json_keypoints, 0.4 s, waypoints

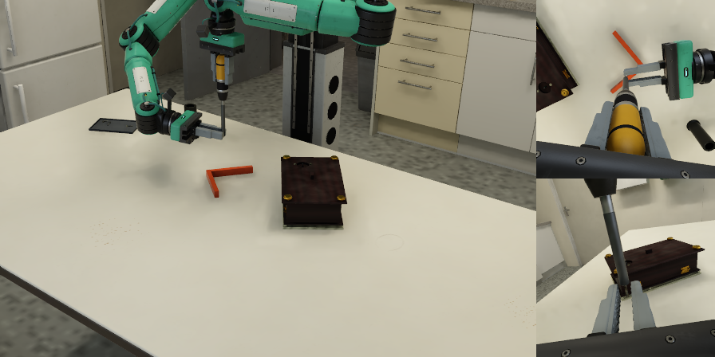R 549 147 140, -35 93 -10, 94 35 -1, 14. L 545 157 297, 1 0 -100, 0 -100 0, 30. Base. Camera 1821 1258 860, -71 -53 -45, -60 80 1
{"right": {"points": [591.0, 34.8, 151.5, 533.3, 140.8, 140.2, 565.1, 152.6, 140.0]}, "left": {"points": [544.5, 157.8, 417.0, 545.1, 132.4, 297.1, 545.1, 182.1, 296.9]}, "base": [0.0, 0.0, 0.000]}

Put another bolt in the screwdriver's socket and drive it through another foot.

{"right": {"points": [592.0, 27.3, 152.9, 534.9, 133.6, 141.1, 566.8, 145.2, 140.9]}, "left": {"points": [545.0, 158.5, 423.2, 544.9, 137.6, 303.3, 544.8, 177.6, 303.0]}, "base": [0.0, -0.6, 0.000]}
